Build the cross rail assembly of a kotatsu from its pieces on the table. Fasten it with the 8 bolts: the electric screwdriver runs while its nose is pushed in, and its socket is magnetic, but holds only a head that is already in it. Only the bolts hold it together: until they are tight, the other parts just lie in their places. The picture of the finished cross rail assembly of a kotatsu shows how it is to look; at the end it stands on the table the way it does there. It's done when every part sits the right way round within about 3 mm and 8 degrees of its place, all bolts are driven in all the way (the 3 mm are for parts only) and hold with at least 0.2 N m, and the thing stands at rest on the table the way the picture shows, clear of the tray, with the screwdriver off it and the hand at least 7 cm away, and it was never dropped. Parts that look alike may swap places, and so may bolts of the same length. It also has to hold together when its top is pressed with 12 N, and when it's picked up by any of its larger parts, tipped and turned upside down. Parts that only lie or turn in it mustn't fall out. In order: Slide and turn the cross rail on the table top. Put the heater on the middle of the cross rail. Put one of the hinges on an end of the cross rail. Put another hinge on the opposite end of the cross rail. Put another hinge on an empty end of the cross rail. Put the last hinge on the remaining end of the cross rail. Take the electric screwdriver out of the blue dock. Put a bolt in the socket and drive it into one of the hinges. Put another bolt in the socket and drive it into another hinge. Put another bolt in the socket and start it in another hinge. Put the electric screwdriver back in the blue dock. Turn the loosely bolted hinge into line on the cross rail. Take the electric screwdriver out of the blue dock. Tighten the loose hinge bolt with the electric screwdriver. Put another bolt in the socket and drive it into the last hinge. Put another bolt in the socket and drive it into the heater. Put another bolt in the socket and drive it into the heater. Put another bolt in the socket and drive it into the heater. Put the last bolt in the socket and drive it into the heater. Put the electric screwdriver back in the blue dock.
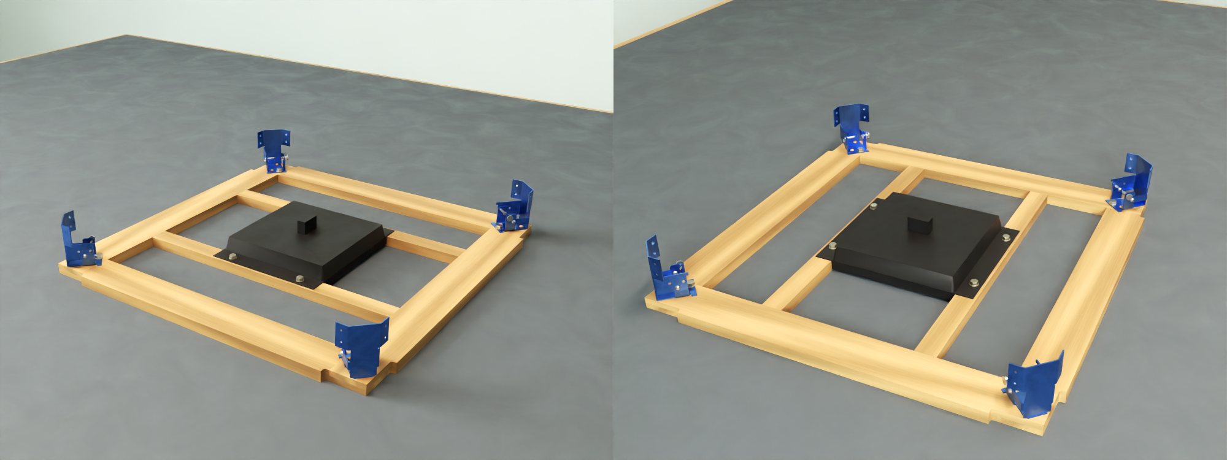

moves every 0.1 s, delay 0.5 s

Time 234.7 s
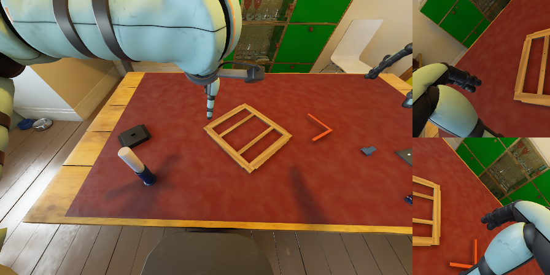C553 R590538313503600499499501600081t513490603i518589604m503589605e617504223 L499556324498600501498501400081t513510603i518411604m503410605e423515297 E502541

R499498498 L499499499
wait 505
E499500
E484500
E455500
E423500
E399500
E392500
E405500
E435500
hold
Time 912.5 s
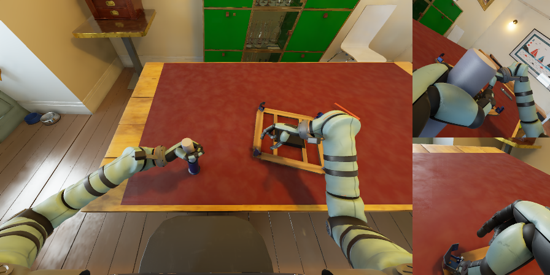C557 R559611320459587475447499585025t513514604i513565605m505536562e593612250 L494592296588501453453501412000t528451590i517468566m504467566e388602249 E500546

Li501493483m500495482
Lt500493496m500494481
Lm500494480
Lt500492496m500493480
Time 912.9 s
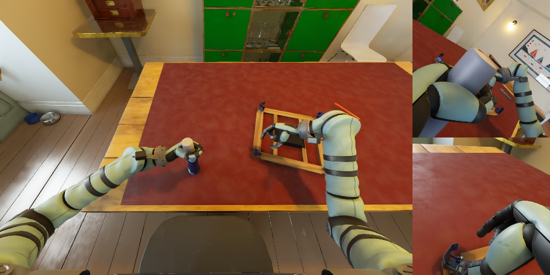C557 R558611320459587475447499585025t513514604i513565605m505536562e593612249 L495592296588500453453501412000t529450587i517468565m504468565e388602248 E500546

Li500494482
Lt500491496
Lt500490495m501493479
Lt500490494i501494482
Lt500489493i501494481
Lt500488492m500493478
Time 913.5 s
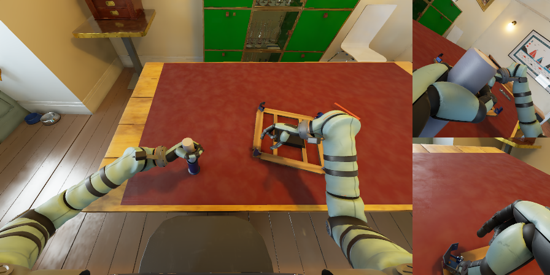C557 R558611320459587475447499585025t513514604i513565605m505536562e593612249 L495592296588500453453501412000t529449587i517468564m504468565e388602248 E500546

Li501494480m500493479
Lt500488491m500493478
Lt499487491
hold
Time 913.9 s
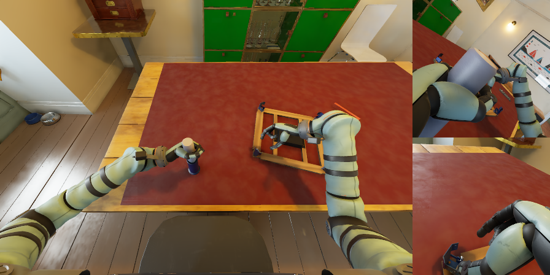C557 R558611320459587475447499585025t513514604i513565605m505536562e593612249 L495592296588500453453501412000t529449588i517469564m505469564e388602248 E500546

Lt499487491i500494480m500493478
L496498500i500494479
L496494500t499486490m500493477
L497488501
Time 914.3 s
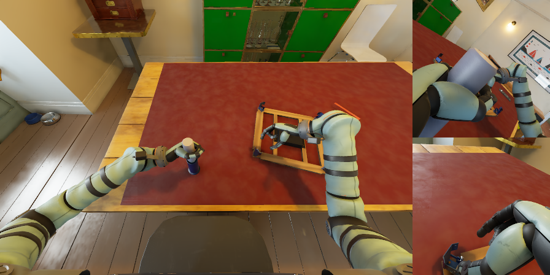C557 R558611320459587475447499585025t513514604i513565605m505536562e593612249 L495592296588500453453501412000t529448587i517469564m505469564e388603248 E500546

L497483500i501494479
L496478499
L497470498t499487490i501494479m501492478
L499464499i501494478
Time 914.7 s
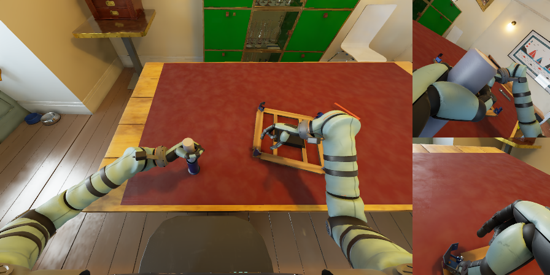C557 R558611320459587475447499585025t513514604i513565605m505536562e593612249 L495592296588499453453501412000t529448587i516469563m504470563e388602248 E500546

L499462501
L499462501
L499463502501499502500
L500469509501497502500
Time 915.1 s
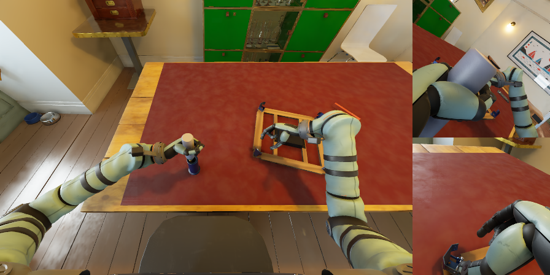C557 R559611320459587475447499585025t513514604i513565605m505536562e594612249 L495584296588500453453501412000t529447587i516470562m504473560e385595254 E500546

L505481525501494502500t498489493
L509492538501491501500
L512497543500489501500m500488485
L511498543500489501500m500488484
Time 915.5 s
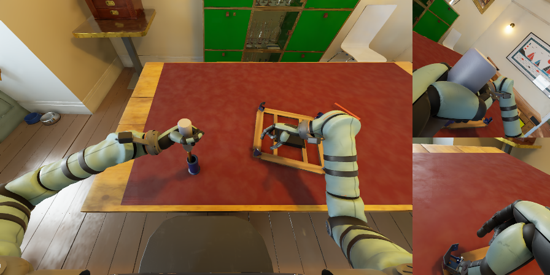C557 R559611320459587475447499585025t513514604i513565605m505536562e594612249 L495567297589500454454501411000t530445585i516470561m505474557e380580264 E500546

L507497541501489501500m500488486
L505498534501490501500m500488485
L503498523501493501500t497490493m500488487
L502499512500496501500
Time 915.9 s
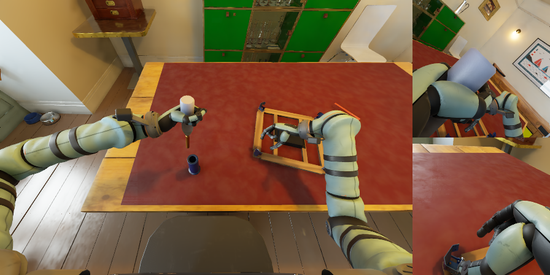C557 R559611320459588475447500585025t513514604i513565605m505536562e594612249 L498562310593501463463500407000t530445585i516470561m505474556e382564277 E500546

L501499504m500487489
hold
Lm499488488
L500498499501499502500t497492494i502493482m499487489
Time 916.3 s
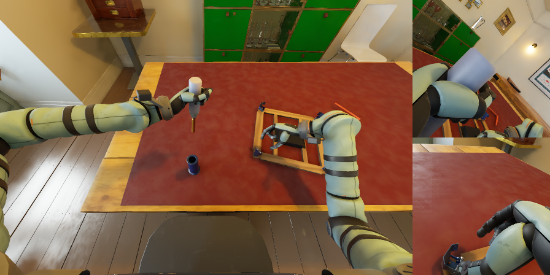C557 R559611320459588475447499585025t513514604i513565605m505536562e594612249 L501562327597501476476501403000t530444585i516471560m505474555e387553285 E500546

Lm500487488
L500498498500500501500m500487490
Lt497492495m500487489
Lm500487490
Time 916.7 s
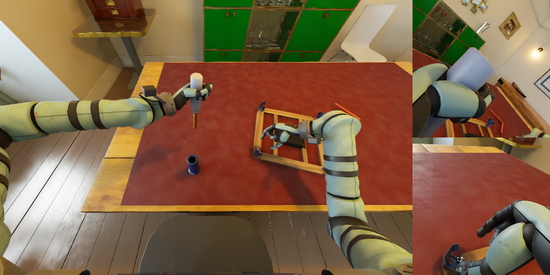C557 R559611320459588475447499585025t513514604i513565605m505536562e594612249 L501562329598501478478500402000t530444585i516471560m505474556e388552285 E500546

Lt497493495
Lt497493495
L500498499m500487490
Lt497493496
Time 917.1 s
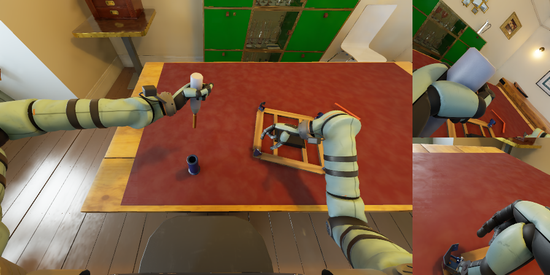C557 R559611320459587475447499585025t513514604i513565605m505536562e594612249 L501562329598503479479500402000t529444584i516471560m505474556e388550286 E500546

Lm500487491
hold
Li502493483
Lm500487491
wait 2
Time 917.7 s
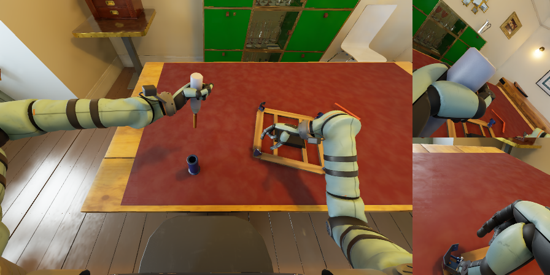C557 R559611320459587475447499585025t513514604i513565605m505536562e594612249 L501562329598503479479500402000t529445585i516471560m505473557e389550286 E500546

Lt498493496m500487491
hold
Lm500487492
hold
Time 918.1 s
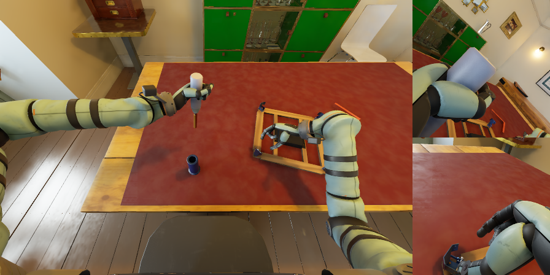C557 R559611320459587475447499585025t513514604i513565605m505536562e594612249 L501562329598503479479500402000t529445586i516471560m505472558e389550286 E500546

hold
hold
hold
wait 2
R500496499
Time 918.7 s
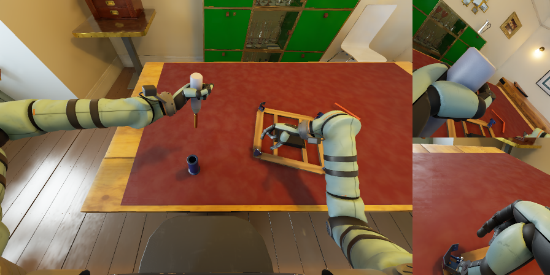C557 R559611320459587475447499585025t513514604i513565605m505536562e594612249 L501562329598503479479500402000t529445586i516470560m505472559e389550286 E500546

R500492499
R500485499
R500478499
R500474499e511489512
R499474499
R499479499
R500485499
R500491499
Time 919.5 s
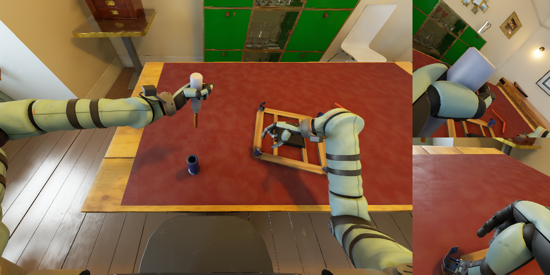C557 R559606320459588475447499585025t513514604i513565605m505536562e597609251 L501562329598503479479500402000t529445586i516470560m505472559e388550286 E500546

hold
hold
Lm500487492
hold
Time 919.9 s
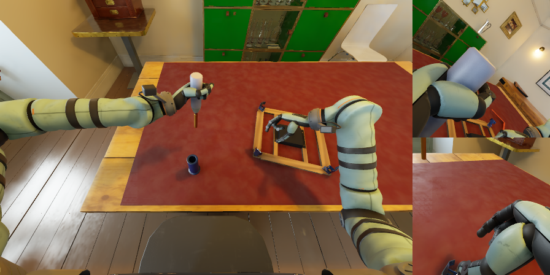C557 R559597320459588475447500585024t513514604i513565605m505536562e602604254 L501562329598503479479500402000t529445586i516470560m505472559e388550286 E500546

hold
B500496500
B500490500
B500482500
B500474500
B500466500
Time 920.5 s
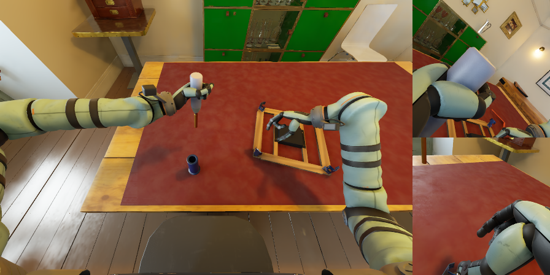C557 R559596320459587475447499585024t513514604i513565605m505536562e602604255 L501562329598503479479500402000t529445586i516470560m505472559e388550286 E500546

B500459500
B500453500
Lm500487491 B500448500
B500443500
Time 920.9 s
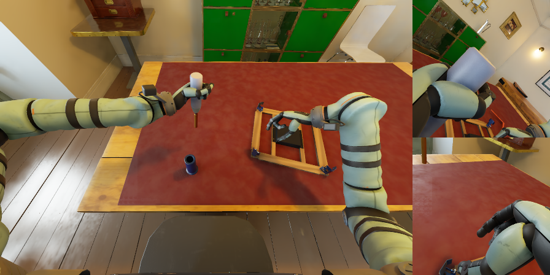C557 R559595320459588475447500585024t513514604i513565605m505536562e605604255 L502562329598502479479500402000t529445586i516470560m505472559e392549286 E500546

B499439500
Lt498493495 B499435500
B500433500
B500431500
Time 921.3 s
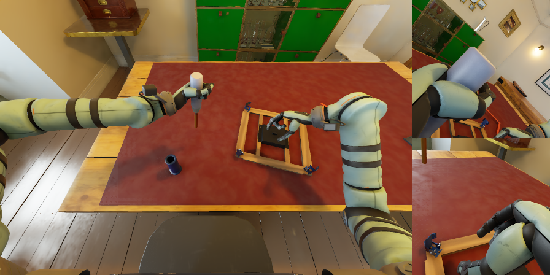C557 R559596320459588475447500585024t513514604i513565605m505536562e606604255 L502562329598502479479500402000t529445586i516470560m505472559e392549286 E500546

B500431500
B500431500
B500433500
B499435500
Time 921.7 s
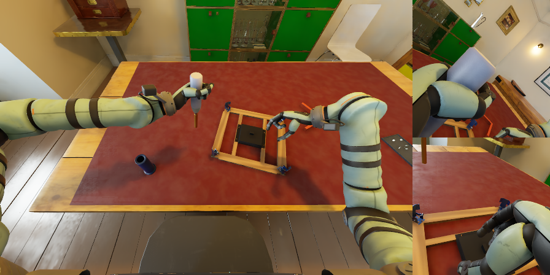C557 R559595320459588475447499585024t513514604i513565605m505536562e606604255 L501562329598502479479500402000t529445586i516470560m505472559e393550286 E500546

B499438500
B500442500
B500446500
Lt499494495 B500452500
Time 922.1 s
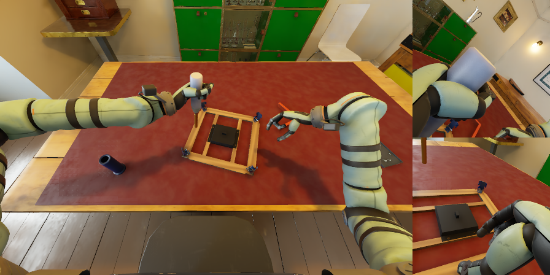C557 R559596320459587475447499585024t513514604i513565605m505536562e605604255 L501562329598503479479500402000t529445586i516470560m505472559e392550286 E500546

B500459500
B500466500
Lt498494496 B500473500
B500480500
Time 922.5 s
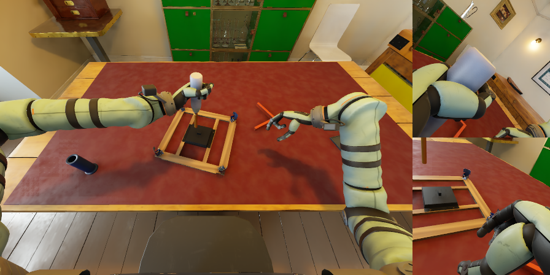C557 R558596320459587475447499585024t513514604i513565605m505536562e604604255 L501562329598503479479500402000t529445586i516470560m505472559e391550286 E500546

Lt498494497m499488491 B500488500
hold
hold
Lt498494497
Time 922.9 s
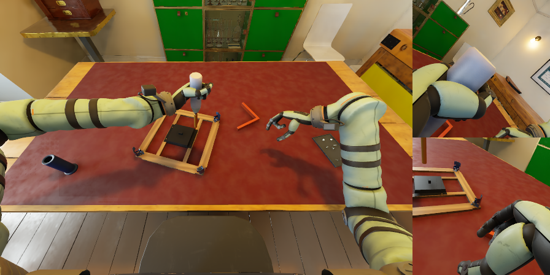C557 R558596320459587475447499585024t513514604i513565605m505536562e601604255 L501562329598503479479500402000t530445584i517470560m505472559e387550285 E500546

hold
hold
Lm500487491
hold
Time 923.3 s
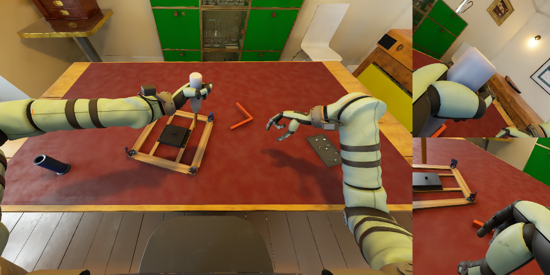C557 R558596320459587475447499585024t513514604i513565605m505536562e601604255 L501562329598503479479500402000t530445585i517471560m504472559e387550285 E500546

Lm501487491
Lt499494496
hold
hold
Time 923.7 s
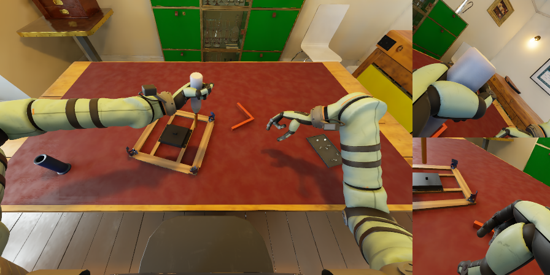C557 R559596320459587475447499585024t513514604i513565605m505536562e602604255 L501562329598503479479500402000t530445586i517471560m504472559e388550286 E500546

hold
hold
hold
hold
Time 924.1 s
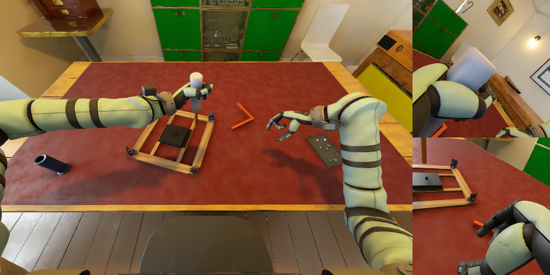C557 R559596320459587475447499585024t513514604i513565605m505536562e602604255 L501562329598503479479500402000t530445586i517471560m505472559e388550286 E500546

hold
hold
Lt498493496
hold
Lm499487491
hold
hold
Lt498493495
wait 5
Lm501487491
hold
hold
Li501493483
hold
hold
Lt498494496
hold
Lm499487491
